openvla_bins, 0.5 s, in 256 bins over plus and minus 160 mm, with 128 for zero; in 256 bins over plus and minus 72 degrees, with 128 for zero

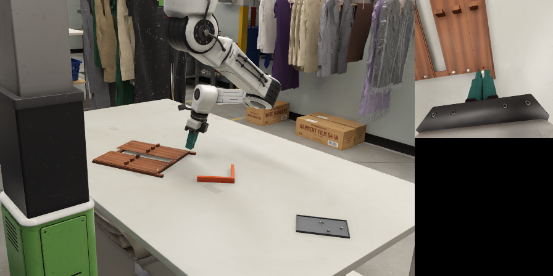R -70 29 1801, -27 87 40, 40 -28 87, 6. Base. Camera 644, 3 -95 -32

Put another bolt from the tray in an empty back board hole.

124 133 132 128 128 128 0 128 128 128
